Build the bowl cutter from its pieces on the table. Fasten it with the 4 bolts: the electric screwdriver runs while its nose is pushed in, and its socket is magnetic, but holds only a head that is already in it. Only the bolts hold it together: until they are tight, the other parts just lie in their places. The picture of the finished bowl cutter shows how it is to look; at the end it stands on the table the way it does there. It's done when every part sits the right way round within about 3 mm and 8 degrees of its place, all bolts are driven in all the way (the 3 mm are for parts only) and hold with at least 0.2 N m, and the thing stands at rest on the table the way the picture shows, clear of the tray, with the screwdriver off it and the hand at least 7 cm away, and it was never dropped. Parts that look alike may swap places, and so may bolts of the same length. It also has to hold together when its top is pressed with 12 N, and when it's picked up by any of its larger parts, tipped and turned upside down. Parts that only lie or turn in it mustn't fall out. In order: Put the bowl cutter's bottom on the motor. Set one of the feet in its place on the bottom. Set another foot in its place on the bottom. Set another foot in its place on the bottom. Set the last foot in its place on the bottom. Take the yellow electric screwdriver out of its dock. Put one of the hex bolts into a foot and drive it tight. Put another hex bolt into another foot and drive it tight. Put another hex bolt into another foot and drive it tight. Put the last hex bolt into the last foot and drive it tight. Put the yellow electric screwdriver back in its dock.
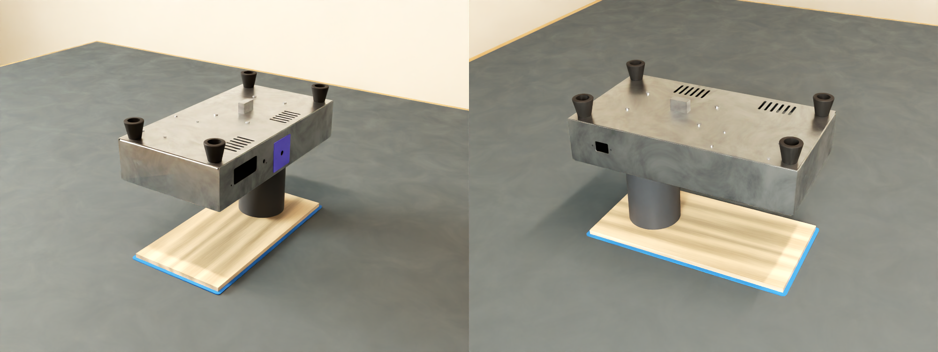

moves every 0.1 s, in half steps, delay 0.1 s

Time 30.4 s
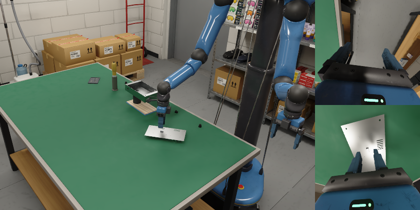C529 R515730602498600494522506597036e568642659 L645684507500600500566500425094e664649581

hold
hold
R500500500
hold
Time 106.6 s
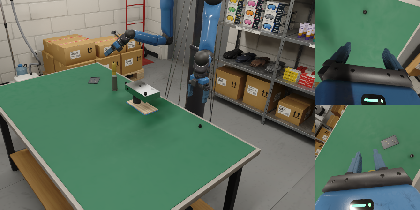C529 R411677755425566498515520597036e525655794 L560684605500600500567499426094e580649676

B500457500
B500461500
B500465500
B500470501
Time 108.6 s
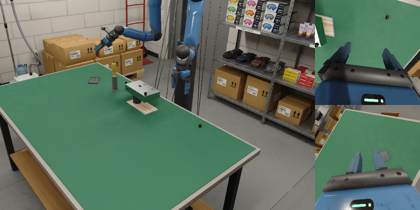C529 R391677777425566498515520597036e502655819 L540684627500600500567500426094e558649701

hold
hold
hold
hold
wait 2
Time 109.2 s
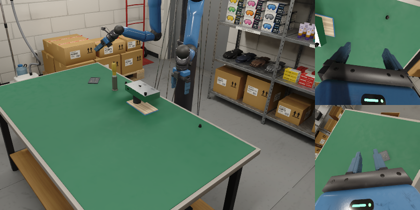C529 R391677777425566498515520597036e502655819 L540684627500600500567500426094e558649701

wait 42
R503504503499502498500
R512522513497508493500
R522546523495516487500
R534568536488528481500
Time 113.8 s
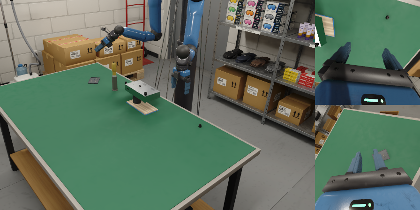C529 R391678778425567499516520597036e503655819 L540684627500600500567500426094e558649701

R542582546483540474500
R545586549480550471500
R547586548481556473500
R549588547483562474500
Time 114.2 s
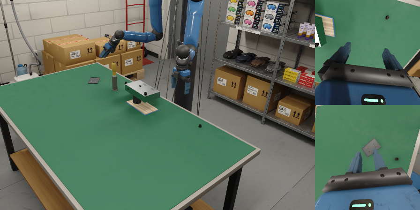C529 R400696788441580510549525584036e505654820 L540684627500600500567500426094e558649701

R551588546487564473500
R551586546491564473500
R546582544497560475500
R538572535501548476500
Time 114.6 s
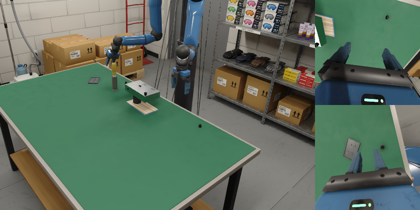C529 R410714797464590522582520553036e503655818 L540684627500600500567500426094e558649701

R527562524503536480500
R515548516504524483500
R507534508504514488500
R503516501
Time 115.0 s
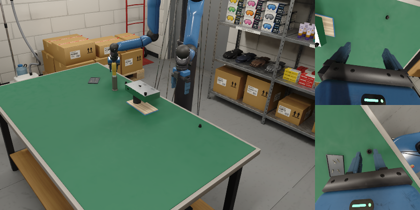C529 R417731805490594532598503520036e495655814 L540684627500600500567500426094e558649701

R502504499501500497500
hold
hold
hold
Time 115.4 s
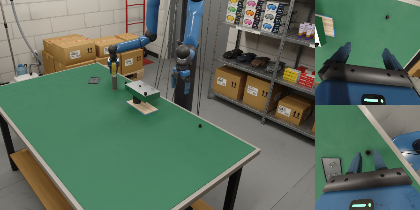C529 R418733805494594534598500518036e493655813 L540684627500600500567500426094e558649701

hold
hold
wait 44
R500502500
R500508500
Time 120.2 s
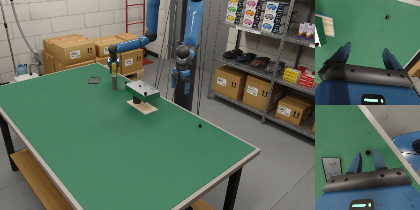C529 R418733805494594534598500518036e493655813 L540684627500600500567500426094e558649701

R501514497
R503522497
R502526499
R501526502
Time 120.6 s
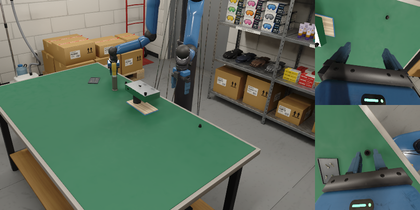C529 R418737805494594534598500518036e492655813 L540684627500600500567500426094e558649701

R499520503
R499514503
R500510500
R500506500
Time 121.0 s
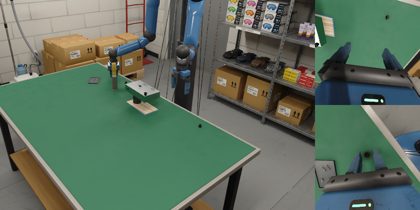C529 R418741805494594534598500518036e491655812 L540684627500600500567500426094e558649701

hold
hold
R501498502500500500464
hold
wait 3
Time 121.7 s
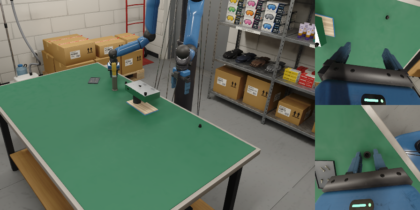C529 R418742805494594534598500518036e490655812 L540684627500600500567500426094e558649701

hold
hold
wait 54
R502492499
R501470497500504500500
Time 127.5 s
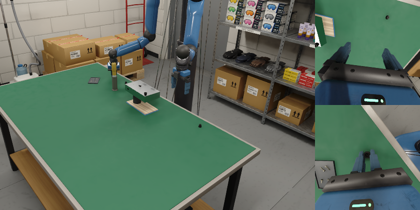C529 R418742805494594534598500518019e491655812 L540684627500600500567500426094e558649701

R506448493500506500500
R516430481500510500500
R530424467500514500500
R543430451500516500500
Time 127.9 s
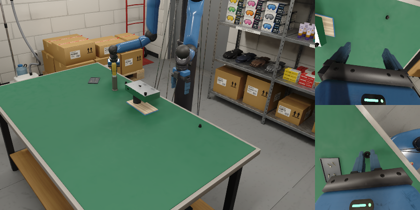C529 R420731803495594534599500514019e494655814 L540684627500600500567500426094e558649701

R552438441502518499500
R552444436501518497500
R551446434497520499500
R549446429496520501500
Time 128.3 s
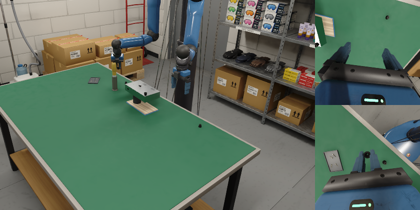C529 R430717791499594535600501501019e497655816 L540684627500600500567500426094e558649701

R546450421493520505500
R536456412485520510500
R528462407479520513500
R522468403478520509500
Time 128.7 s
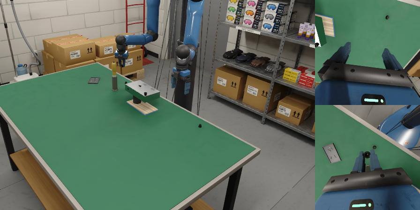C529 R440705774499596529599505486019e495655815 L540684627500600500567500426094e558649701

R515474402481522506500
R509480397483524500500
R504484393486524497500
R503486393490526496500
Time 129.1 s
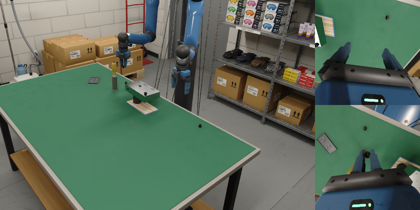C529 R444700755497599517595508471019e490655808 L540684627500600500567500426094e558649701

R502488396493524492500
R504488397496522491500
R509488397501522491500
R509488397508520488500
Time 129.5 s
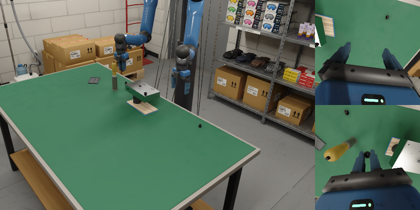C529 R445697729505599510587500451019e481652792 L540684627500600500567500426094e558649701

R508488402514516486500
R508492417516512487500
R507496432519510488500
R510498440518508491500
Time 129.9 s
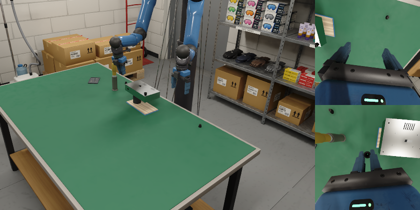C529 R447695710515597518581498441019e472641769 L540684627500600500567500426094e558649701

R516508442509506496500
R518520454502504499500
R518526480
R513526499
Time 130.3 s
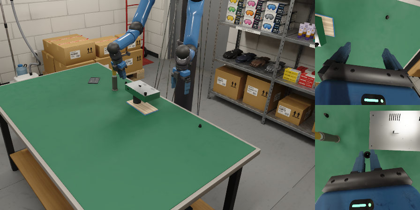C529 R451697695522594527577501437019e468627752 L540684627500600500567500426094e558649701

R506516504
hold
hold
hold
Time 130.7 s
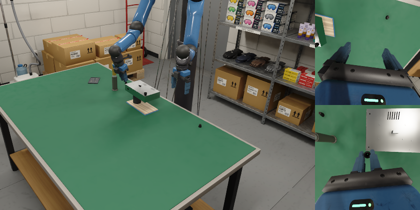C529 R453701695522594527577500436019e469627752 L540684627500600500567500426094e558649701

hold
hold
hold
hold
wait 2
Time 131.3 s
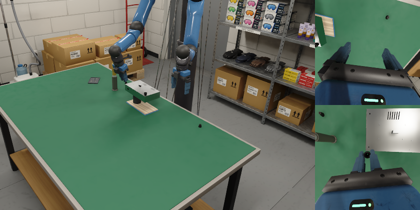C529 R453701695522594527577500437019e469627752 L540684627500600500567500426094e558649701

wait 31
R503500501
R508504503
R512510508
R514512509
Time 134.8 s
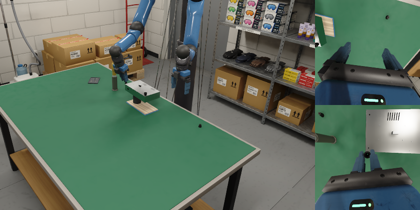C529 R454701696522594527577500436019e469627752 L540684627500600500567500426094e558649701

R514512509
R513510510
R509506507
hold
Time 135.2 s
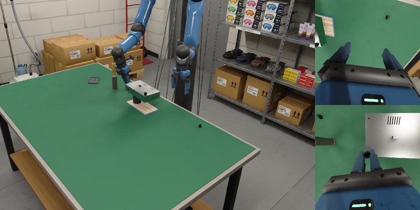C529 R457704698521594527577500437019e471630755 L540684627500600500567500426094e558649701

hold
hold
hold
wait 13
R500502500
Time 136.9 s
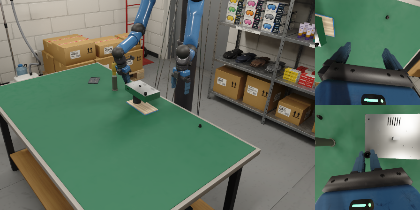C529 R457704698522594527577500437019e472631755 L540684627500600500567500426094e558649701

R500506500
R500506500
R500506500
R498508501
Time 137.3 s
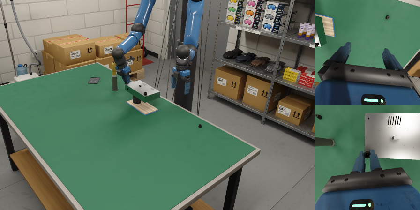C529 R457705698522594527577500437019e472630755 L540684627500600500567500426094e558649701

R499508503
R501506502
R500506500
R500500500
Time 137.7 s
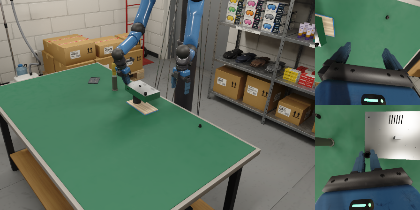C529 R457707698522594527577500437019e471630754 L540684627500600500567500426094e558649701

hold
hold
hold
hold
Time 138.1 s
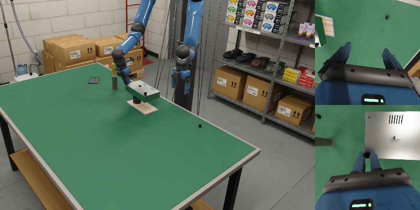C529 R457706698522594527577500437019e471630754 L540684627500600500567500426094e558649701

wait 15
R500500500500500500517
hold
hold
hold
hold
hold
